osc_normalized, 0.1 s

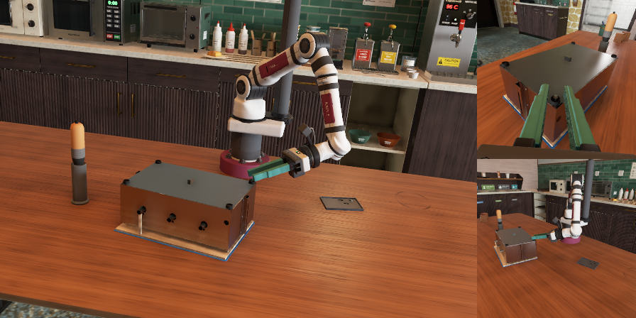R 384 75 902, 49 -83 -26, -87 -50 -2, 22. Camera 1500 181 1355, -93 -13 -35, -16 98 8

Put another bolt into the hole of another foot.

[-0.040, 0.043, 0.012, 0.108, -0.105, -0.055, 0.37]
